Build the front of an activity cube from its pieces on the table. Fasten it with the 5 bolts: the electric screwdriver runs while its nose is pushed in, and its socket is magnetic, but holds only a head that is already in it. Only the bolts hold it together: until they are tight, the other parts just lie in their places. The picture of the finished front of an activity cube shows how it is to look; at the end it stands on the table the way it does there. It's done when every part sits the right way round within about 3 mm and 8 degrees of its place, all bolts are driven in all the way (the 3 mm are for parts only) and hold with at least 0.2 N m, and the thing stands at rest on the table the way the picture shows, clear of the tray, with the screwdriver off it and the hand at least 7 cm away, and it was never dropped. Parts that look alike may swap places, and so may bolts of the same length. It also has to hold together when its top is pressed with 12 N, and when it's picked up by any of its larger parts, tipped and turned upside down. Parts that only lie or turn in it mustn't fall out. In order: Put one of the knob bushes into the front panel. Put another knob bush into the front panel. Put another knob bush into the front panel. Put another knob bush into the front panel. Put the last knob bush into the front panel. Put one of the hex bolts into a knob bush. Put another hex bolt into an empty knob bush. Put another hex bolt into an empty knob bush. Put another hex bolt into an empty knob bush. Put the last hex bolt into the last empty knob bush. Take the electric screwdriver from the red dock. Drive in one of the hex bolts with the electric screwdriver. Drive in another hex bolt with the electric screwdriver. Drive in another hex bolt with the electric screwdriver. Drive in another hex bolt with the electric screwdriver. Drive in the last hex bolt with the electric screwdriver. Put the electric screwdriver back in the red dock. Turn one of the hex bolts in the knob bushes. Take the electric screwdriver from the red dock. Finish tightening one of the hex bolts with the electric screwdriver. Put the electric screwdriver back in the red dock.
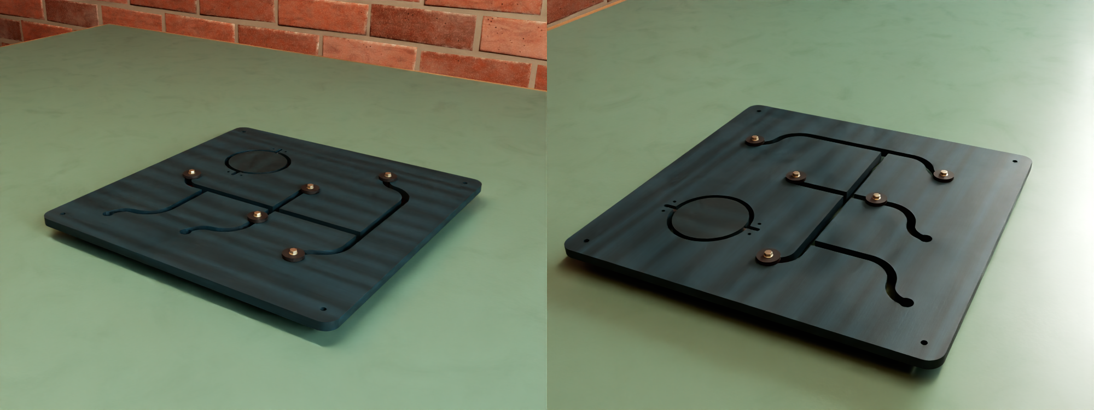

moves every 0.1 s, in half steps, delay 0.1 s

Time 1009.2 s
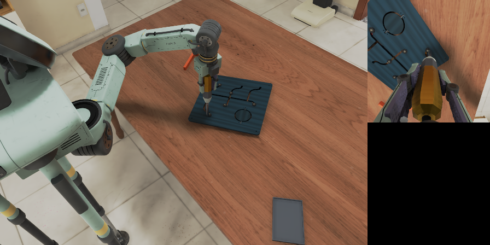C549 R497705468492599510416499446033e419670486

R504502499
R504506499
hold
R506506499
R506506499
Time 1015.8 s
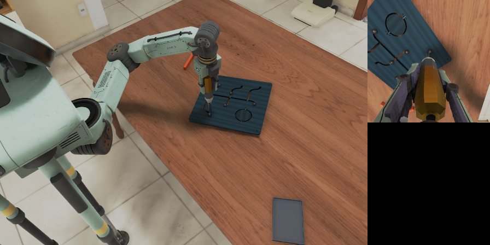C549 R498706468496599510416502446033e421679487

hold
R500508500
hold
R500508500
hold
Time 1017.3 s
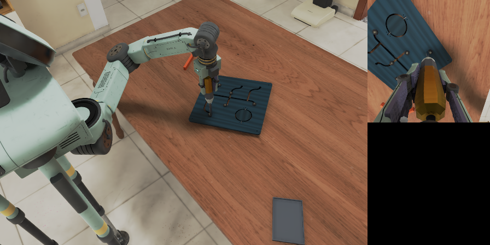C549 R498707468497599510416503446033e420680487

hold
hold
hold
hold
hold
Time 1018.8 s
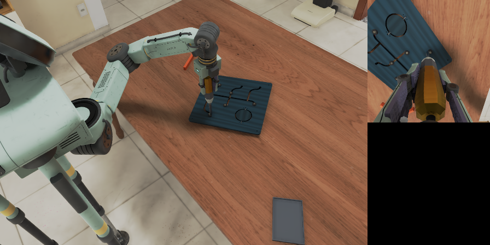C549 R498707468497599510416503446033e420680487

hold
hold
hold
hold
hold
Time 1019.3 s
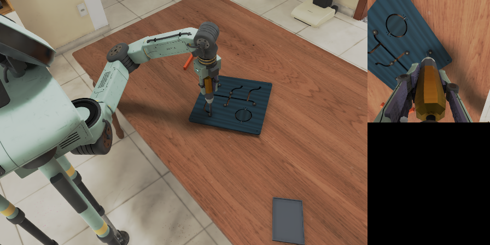C549 R498707468497599510416503446033e420680487

hold
hold
hold
hold
hold
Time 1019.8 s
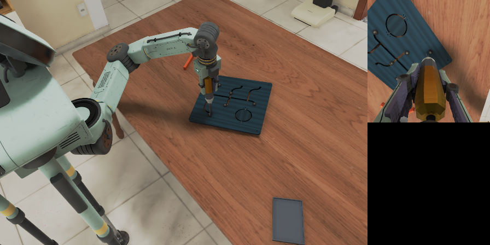C549 R498707468497599510416503446033e420680487

hold
hold
hold
hold
hold
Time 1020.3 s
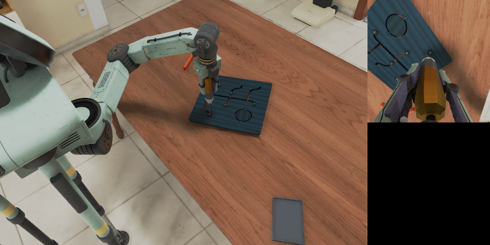C549 R498707468497599510416503446033e420680487

hold
hold
hold
hold
hold
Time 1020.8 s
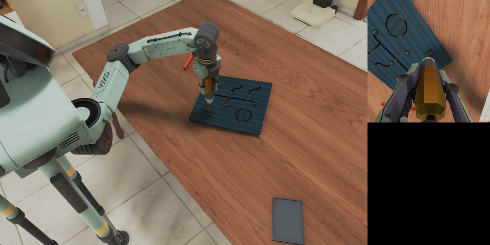C549 R498707468497599510416503446033e420680487

hold
hold
hold
hold
R498508500
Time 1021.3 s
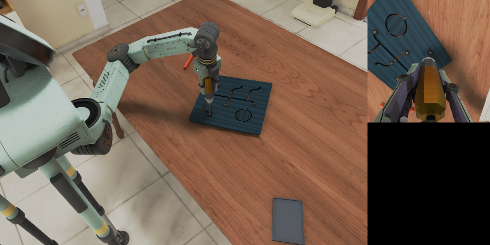C549 R498707468497599510416503446033e420680487

R498498500e500488500
R498486500e496472499
R498476500e495454497
R500470500498500502500e493446495
R502476500495500503500e495454495
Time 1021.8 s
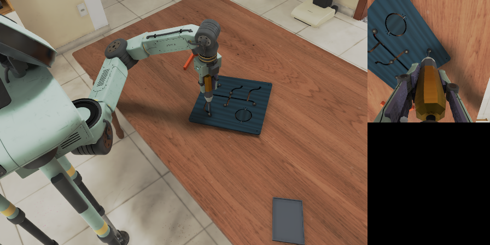C549 R498704468495599510415501447033e420675487

R500492502493500504500e497474497
R501498504494500501500
R500498502
R500498500500500500500
hold
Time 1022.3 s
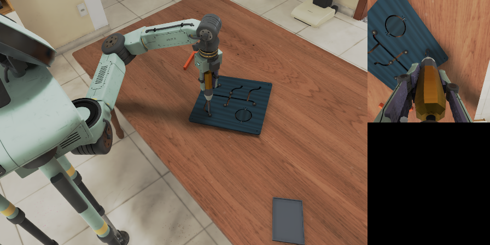C549 R498702468493600506416497447033e419668486

hold
hold
hold
hold
hold
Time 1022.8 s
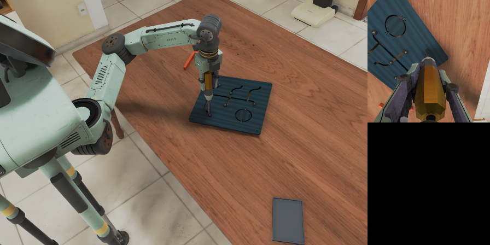C549 R498702468493600506415497447033e419668486

hold
hold
hold
hold
hold
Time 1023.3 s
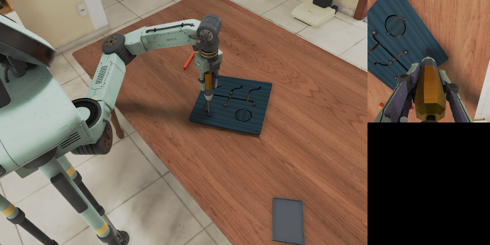C549 R498702468493600506415497447033e419668486

hold
hold
hold
hold
hold
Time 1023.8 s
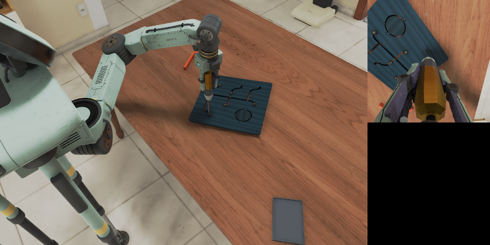C549 R498702468493600506415497447033e419668486

hold
hold
hold
hold
hold
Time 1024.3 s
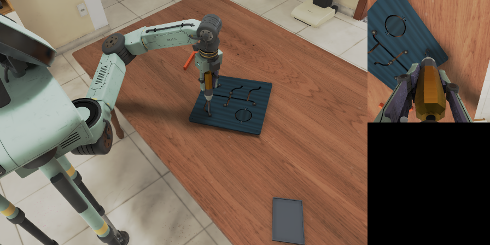C549 R498702468493600506415497447033e419668486

hold
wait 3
R500500498
R502502498
R502504498
R500502498
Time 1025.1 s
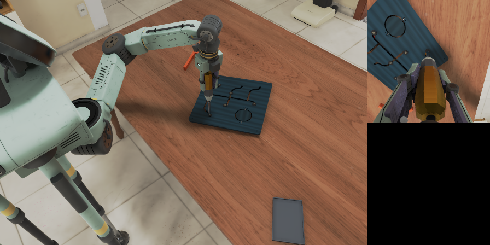C549 R498703468493600506415497447033e419669486

hold
R500500500
R500502500
R500502500
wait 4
Re517546502
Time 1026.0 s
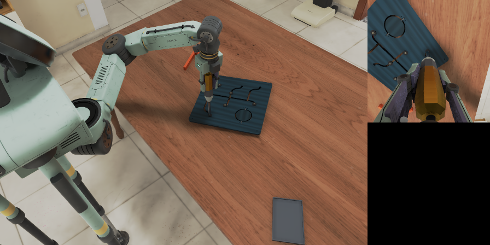C549 R498703468493600506415497447033e419669486

hold
hold
hold
hold
hold
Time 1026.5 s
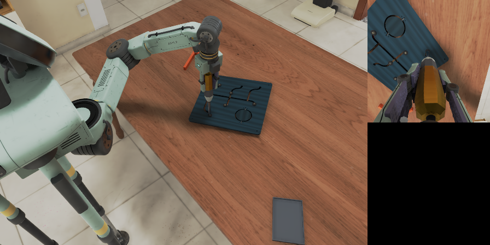C549 R498703468493600506416498447033e421675487

hold
hold
hold
hold
hold
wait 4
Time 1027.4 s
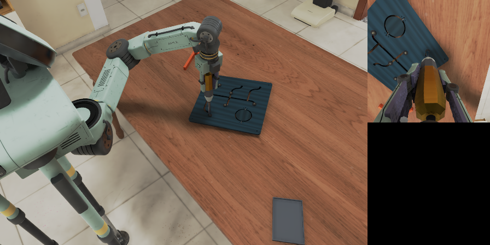C549 R498703468493600506415498447033e421675487

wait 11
R500502500
R500504500
R500508500
hold
R500506500
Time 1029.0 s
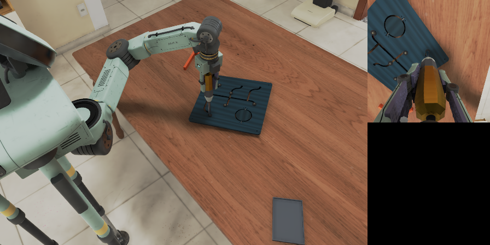C549 R498704468493600506415498447033e421675487

R500506500
R500506500
R500506500
R500508500
hold
